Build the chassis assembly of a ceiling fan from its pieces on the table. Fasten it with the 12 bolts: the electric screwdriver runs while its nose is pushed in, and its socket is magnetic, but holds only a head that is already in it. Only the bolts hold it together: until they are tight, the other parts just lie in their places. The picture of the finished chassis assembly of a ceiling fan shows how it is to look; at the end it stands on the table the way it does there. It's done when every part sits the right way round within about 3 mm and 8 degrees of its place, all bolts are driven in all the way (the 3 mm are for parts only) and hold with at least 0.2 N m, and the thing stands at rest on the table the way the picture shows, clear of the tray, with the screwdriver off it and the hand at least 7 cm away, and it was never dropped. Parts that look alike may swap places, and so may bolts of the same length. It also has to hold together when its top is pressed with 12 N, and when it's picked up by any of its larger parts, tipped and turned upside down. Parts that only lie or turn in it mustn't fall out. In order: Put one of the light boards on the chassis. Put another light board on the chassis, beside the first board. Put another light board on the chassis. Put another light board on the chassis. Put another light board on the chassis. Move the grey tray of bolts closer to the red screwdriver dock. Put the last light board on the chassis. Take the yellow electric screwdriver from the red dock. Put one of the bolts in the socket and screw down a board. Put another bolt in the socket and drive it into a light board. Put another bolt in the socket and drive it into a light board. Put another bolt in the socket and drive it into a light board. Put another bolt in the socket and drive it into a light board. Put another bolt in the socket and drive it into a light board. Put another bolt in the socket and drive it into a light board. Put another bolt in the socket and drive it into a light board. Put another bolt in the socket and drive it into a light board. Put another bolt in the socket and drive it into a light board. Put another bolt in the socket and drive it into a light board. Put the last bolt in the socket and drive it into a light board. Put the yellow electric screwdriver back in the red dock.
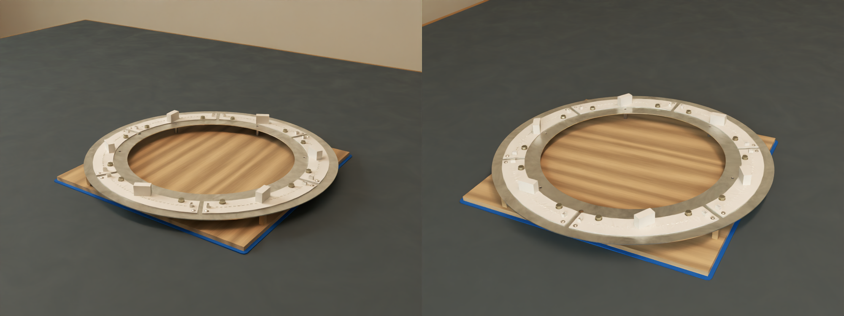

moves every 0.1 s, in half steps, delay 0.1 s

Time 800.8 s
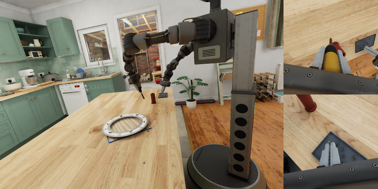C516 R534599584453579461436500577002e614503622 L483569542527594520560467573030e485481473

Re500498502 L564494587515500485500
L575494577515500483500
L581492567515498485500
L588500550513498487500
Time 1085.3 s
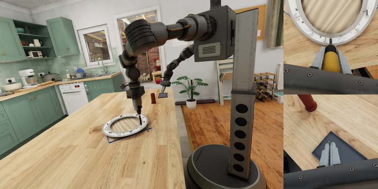C516 R534599584453579461436499577002e619511621 L480576441500600499564501577030e496483389

L498508500
hold
L500506500
hold
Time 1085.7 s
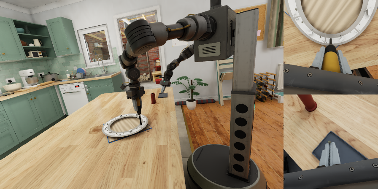C516 R534599584453579461436499577002e619511621 L479577441500600499564501577030e496483389

hold
L500506502
L500508502
hold
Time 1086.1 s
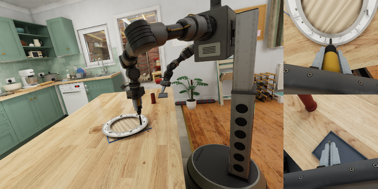C516 R534599584453579461436499577002e619511621 L480577441500600499564501577030e496483389

hold
hold
hold
hold
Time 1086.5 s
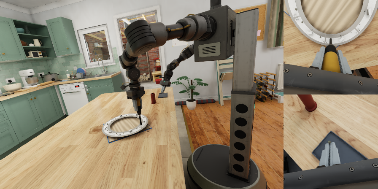C516 R534599584453579461436499577002e619511621 L480577441500600499564501577030e496483389

L498506502
hold
L500506502
hold
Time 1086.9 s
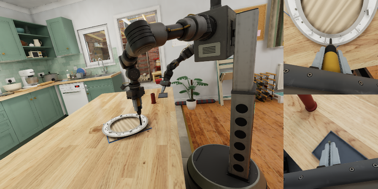C516 R534599584453579461436499577002e619511621 L479577441500600499564501577030e496483390

L502506502
hold
hold
hold
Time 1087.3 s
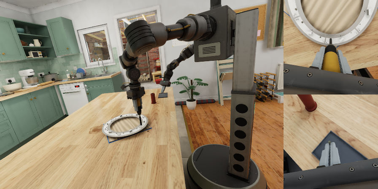C516 R534599584453579461436499577002e619511621 L480577441499600499564501577030e496484390

L500506500
hold
L500506502
L500506502
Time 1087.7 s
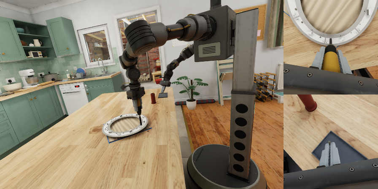C516 R534599584453579461436499577002e619511621 L480577441500600499564501577030e496484389

hold
hold
L500506502
hold
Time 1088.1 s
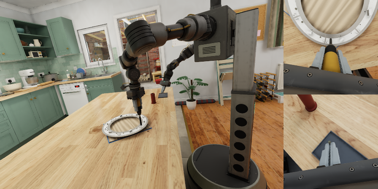C516 R534599584453579461436499577002e619511621 L480578441500600499564501577030e496484389

hold
hold
hold
hold
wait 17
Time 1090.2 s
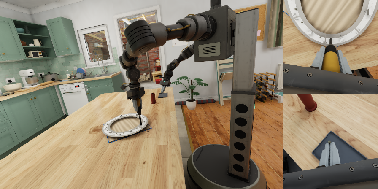C516 R534599584453579461436499577002e619511621 L480578441500600499564501577030e496484389

hold
L500502502
L500496502
L502484504
